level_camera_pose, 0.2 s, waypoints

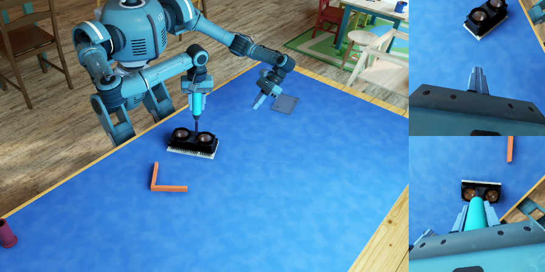R -16 828 1134, 0 100 -1, -100 0 -7, 34. L 223 924 1274, -54 78 -33, -38 12 92, 0. Base. Camera 1056, 1 65 76, 100 -2 0
R496707534500600499400500493034 L556731569446578467462512592000 B500500500

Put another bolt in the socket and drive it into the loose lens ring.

R496707534500600499400500493000 L567732575453584472466513593000
